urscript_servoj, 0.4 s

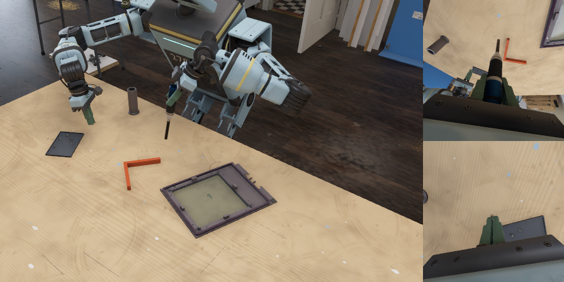R joints 108 35 -79 92 90 -87 118, 537 -143 75, -8 19 -98, 88 47 2, 2. L joints 111 62 -56 130 96 -79 21, 446 182 255, 30 -47 -83, 76 65 -9, 30. Torso joints 351. Base. Camera 1368 994 989, -66 -46 -59, -59 81 4
servoj([1.8907, 0.6148, -1.3857, 1.6142, 1.5637, -1.5238, 2.0576]) # right
rq_move(251) # right
servoj([1.9368, 1.0742, -0.9851, 2.2636, 1.6680, -1.3713, 0.3606]) # left
rq_move(185) # left
set_torso([0.351])
set_base([0.000, 0.000, 0.0000])

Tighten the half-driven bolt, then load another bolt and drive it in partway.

servoj([1.6972, 0.7794, -1.2537, 1.8453, 1.7127, -1.2288, 2.3379]) # right
rq_move(254) # right
servoj([1.9912, 0.7984, -1.0338, 2.2277, 1.5228, -1.3274, 0.6110]) # left
rq_move(255) # left
set_torso([0.353])
